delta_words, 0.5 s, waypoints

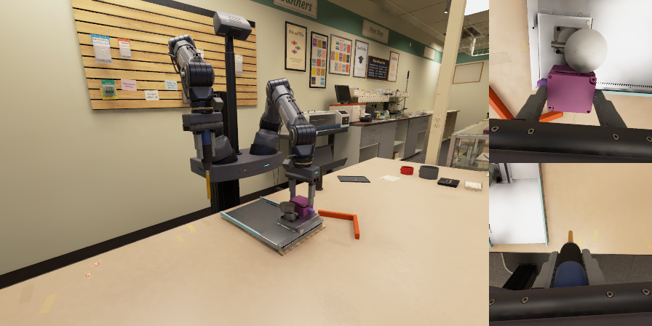R -121 127 652, 0 100 0, -73 1 -69, 32. L 190 312 718, 1 100 1, -63 0 78, 65. Base. Camera 1163, -1 24 97, 100 4 0

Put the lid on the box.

R up 1 tipleft 1 close 10 L left 2 down 5 ccw 1 tipleft 1 close 10 B500500500
